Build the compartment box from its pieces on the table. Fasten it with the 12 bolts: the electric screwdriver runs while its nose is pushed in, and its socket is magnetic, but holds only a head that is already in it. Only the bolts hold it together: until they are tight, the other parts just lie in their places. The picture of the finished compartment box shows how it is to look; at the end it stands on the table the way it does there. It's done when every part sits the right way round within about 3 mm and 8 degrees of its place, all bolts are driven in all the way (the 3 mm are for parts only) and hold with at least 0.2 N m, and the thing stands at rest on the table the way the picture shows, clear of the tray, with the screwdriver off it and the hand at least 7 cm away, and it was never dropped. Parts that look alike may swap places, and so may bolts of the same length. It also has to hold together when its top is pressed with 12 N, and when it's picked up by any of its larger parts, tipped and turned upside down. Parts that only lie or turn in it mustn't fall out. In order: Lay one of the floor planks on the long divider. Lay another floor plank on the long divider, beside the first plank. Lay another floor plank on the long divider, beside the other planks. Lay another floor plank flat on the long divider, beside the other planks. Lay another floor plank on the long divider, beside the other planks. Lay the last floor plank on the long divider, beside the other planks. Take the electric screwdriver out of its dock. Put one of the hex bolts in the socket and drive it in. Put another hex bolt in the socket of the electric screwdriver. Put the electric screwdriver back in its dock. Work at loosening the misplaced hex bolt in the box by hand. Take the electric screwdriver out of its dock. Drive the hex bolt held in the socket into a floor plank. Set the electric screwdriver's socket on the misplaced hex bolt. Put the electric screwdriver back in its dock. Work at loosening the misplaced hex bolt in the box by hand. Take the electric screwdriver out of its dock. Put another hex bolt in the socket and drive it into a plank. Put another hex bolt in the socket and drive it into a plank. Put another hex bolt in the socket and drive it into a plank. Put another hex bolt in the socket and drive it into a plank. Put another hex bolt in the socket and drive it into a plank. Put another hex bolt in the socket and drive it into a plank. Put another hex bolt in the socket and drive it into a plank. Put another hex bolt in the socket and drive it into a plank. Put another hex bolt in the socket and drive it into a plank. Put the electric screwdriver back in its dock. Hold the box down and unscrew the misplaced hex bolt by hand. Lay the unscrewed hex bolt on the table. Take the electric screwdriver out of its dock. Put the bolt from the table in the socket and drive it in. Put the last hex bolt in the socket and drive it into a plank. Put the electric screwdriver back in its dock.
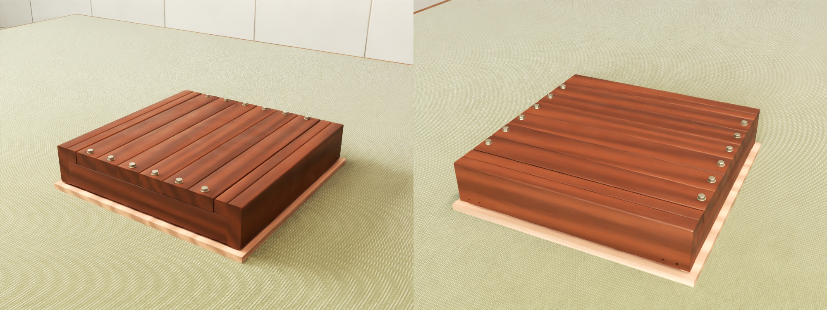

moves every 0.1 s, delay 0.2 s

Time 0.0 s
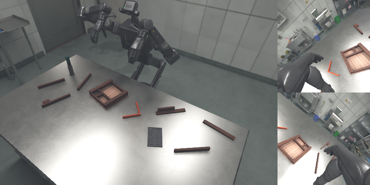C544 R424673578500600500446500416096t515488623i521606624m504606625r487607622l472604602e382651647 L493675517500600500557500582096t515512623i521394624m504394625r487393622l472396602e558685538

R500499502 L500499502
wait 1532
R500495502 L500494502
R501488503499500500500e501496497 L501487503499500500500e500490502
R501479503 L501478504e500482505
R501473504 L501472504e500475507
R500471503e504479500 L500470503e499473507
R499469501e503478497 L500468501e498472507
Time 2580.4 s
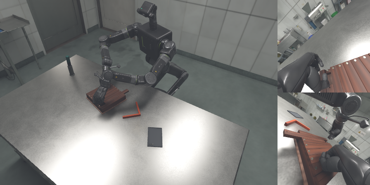C544 R433759532500593464495464407000t534568598i521543563m505540564r490538559l478537555e418716648 L428749482500600499561500580013t517473607i517434608m506457574r490460566l479461560e518722514

L500497501500508500500
L500498501
hold
hold
hold
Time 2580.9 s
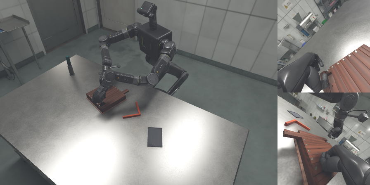C544 R433759532500593464495464407000t534568598i521543563m505540564r490538559l478537555e418716648 L428747483501600499575500566013t517473607i517434608m506457574r490460566l479461560e521721513

hold
hold
hold
hold
hold
hold
hold
hold
hold
hold
hold
hold
hold
hold
hold
hold
hold
hold
hold
hold
hold
Rt499487510
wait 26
Lt500499500i500502500
L500503498t500495500i500505500
L499507495i500505500
L497511493i501506500
Rt498488510 L496513492501501501500t500498500
L497513494
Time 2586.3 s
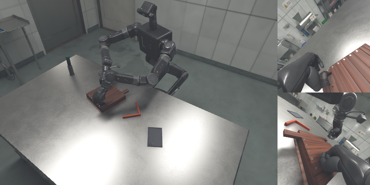C544 R433759532500593464495464407000t534568598i521543563m505540564r490538559l478537555e418716648 L428749482501600500575500567006t517468607i518438608m506457574r490460566l479461560e521722513

L499512496t500498500
L500509498t500499499i500501499
L501505499i500503498m500500499r500500499l500500499
L500502499t501497497i501506497m500500497r500500497l501499498
Lt501495497i501506497m500500497l501500497
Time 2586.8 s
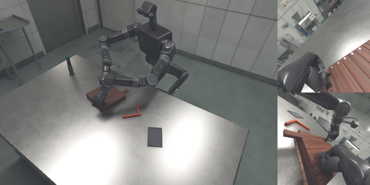C544 R433759532500593464495464407000t534568598i521543563m505540564r490538559l478537555e418716648 L427755479500600501575500566002t517466607i518441608m506457574r490460566l479461560e520723514

L500500500t500501501i499497501m500500499r500500499l501500500
Lt500501502i499495502m500500502r500500502l500500502
Li499496502l500500502
Lm500500502
hold
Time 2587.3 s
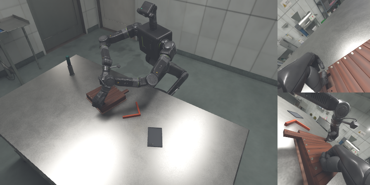C544 R433759532500593464495464407000t534568598i521543563m505540564r490538559l478537555e418716648 L427756479500600500575500566000t518464606i518442607m506457573r490460565l479461559e520724514

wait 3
Rt498487510 L500501500
hold
L501502501499500499500
L501502501
hold
L500501500
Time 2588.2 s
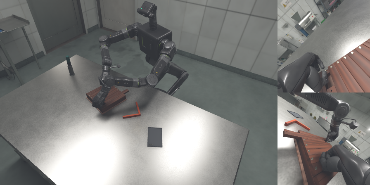C544 R433759532500593464495464407000t534568598i521543563m505540564r490538559l478537555e418716648 L427757479500600500575500566000t518464606i518442608m506457574r490460566l479461559e520724514

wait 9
L500500500
hold
hold
L500500500
Rt499488510
hold
hold
hold
hold
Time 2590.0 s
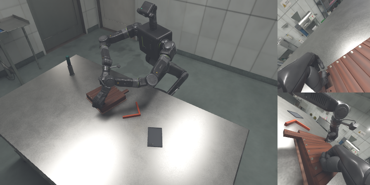C544 R433759532500593464495464407000t534568598i521543563m505540564r490538559l478537555e418716648 L427757479501600500575500566000t518464606i518442608m506457574r490460566l479461559e520724514

Lt500498500i500502500
Lt500496500i501505500
hold
Lt500502500i501505500
Lt500500499i500500499
Lt500497498i500502498m500500499r500500498l500500499
Lt500494498i500503498m500500497r500500497l500500497
Rt498487509
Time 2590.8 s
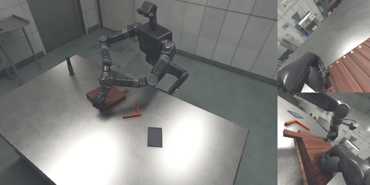C544 R433759532500593464495464407000t534568599i521543563m505540564r490538559l478537555e418716648 L427757479501600499575500566000t518463606i519447607m506457574r490460566l479461559e520724514

Lt501494497i501505498m500500497r500500497l500500497
Lt501493497i501506497m500500497r500500497
Lt501492496m500500497r500500497l501499498
Li501507496m500500497r500500497l501499498
Rt499488510 Lm500500497l500499498
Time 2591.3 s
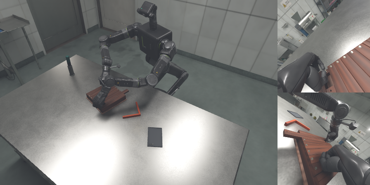C544 R433759532500593464495464407000t534568598i521543563m505540564r490538559l478537555e418716648 L427757479500600499575500566000t517463607i519447608m506457569r490460561l479461555e520724514

Lm500500497r500499498l500499498
Lt501491495m500500497r500499498
Lm500499498l500499499
Lt501488494i502510494r499499499
Lt502488493i503510493
Lt502487493i503511493r499499500
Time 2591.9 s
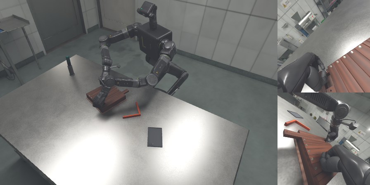C544 R433759532500593464495464407000t534568598i521543563m505540564r490538559l478537555e418716648 L427757479501600499575500566000t517462606i519447608m507457564r491459558l479459552e520724514

Lt502486492i503512492r500499500
hold
Lt502485491i503513491
hold
Lt502484490i503514490r500499499
Lt503484490m500499499
Ll500500499
Rt499489509 L499500500500497500500
L499500500500493500500
L499501501500491500500e497498501
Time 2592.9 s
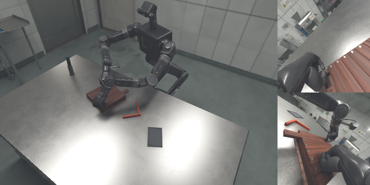C544 R433759532500593464495464407000t534568598i521543563m505540564r490538559l478537555e418716648 L427757479501600499575500566000t517462607i519447608m507455563r490457556l478459551e520724514

L499501501500490500500
L499501500500493500500
hold
hold
hold
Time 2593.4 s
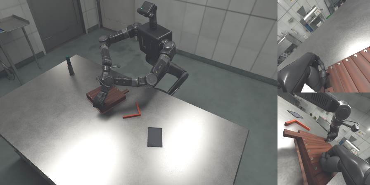C544 R433759532500593464495464407000t534568598i521543563m505540564r490538559l478537555e418716648 L427757479500600500566500575000t517462607i519447608m507455563r490457556l478459551e519724515

hold
hold
hold
hold
hold
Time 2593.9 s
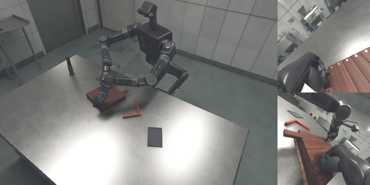C544 R433759532500593464495464407000t534568598i521543563m505540564r490538559l478537555e418716648 L427757479500600499565500576000t517462607i519447608m507455563r490457556l478459551e519724515

hold
hold
hold
hold
hold
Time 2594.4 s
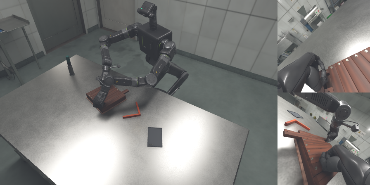C544 R433759532500593464495464407000t534568598i521543563m505540564r490538559l478537555e418716648 L427757479500600499565500576000t517462607i519447608m507455563r490457556l478459551e519724515

hold
hold
Rt499489509
hold
hold
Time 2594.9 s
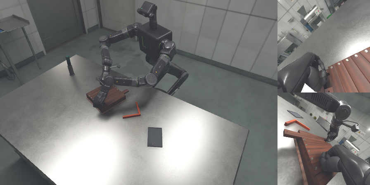C544 R433759532500593464495464407000t534568598i521543563m505540564r490538559l478537555e418716648 L427757479500600499565500576000t517462607i519447608m507455563r490457556l478459551e519724515

hold
hold
hold
hold
hold
hold
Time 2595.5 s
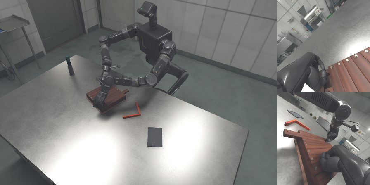C544 R433759532500593464495464407000t534568598i521543563m505540564r490538559l478537555e418716648 L427757479500600499565500576000t517462607i519447608m507455563r490457556l478459551e519724515

hold
Rt499490509
hold
hold
hold
Rt499489509
R500517502
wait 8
L499501501
L499501501500497500500
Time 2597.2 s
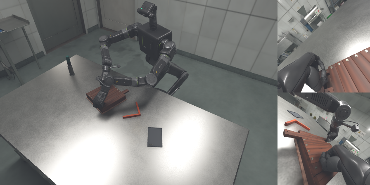C544 R433759532500593464495464407000t534568598i521543563m505540564r490538559l478537555e418716648 L427757479500600499565500576000t517462607i519447608m507455563r490457556l478459551e519724515

L499501501500494500500
L499501501500493500500
L499501501500493500500
hold
Rt499488509
